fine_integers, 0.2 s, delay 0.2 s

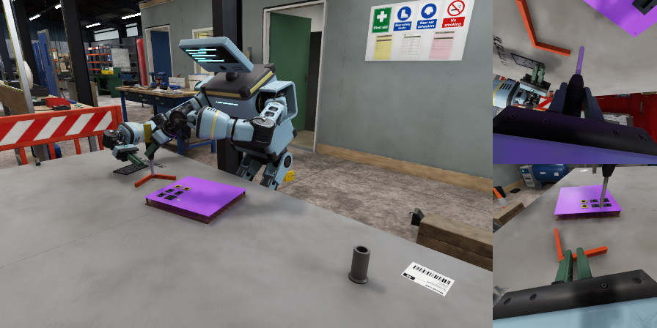R 616 -116 78, -25 85 -46, 92 35 15, 9. L 647 72 180, 36 -60 -71, 85 52 0, 30. Base. Camera 1184 1174 523, -66 -68 -32, -71 70 0
61600,-11591,7795,-11512,-18430,-8793,944,64709,7154,18000,11870,21091,-4840,3000,0,0,0

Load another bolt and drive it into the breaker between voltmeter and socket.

60984,-17350,7092,-8734,-23974,-6096,847,67684,15551,16998,9604,22012,-3926,32,-6,17,0
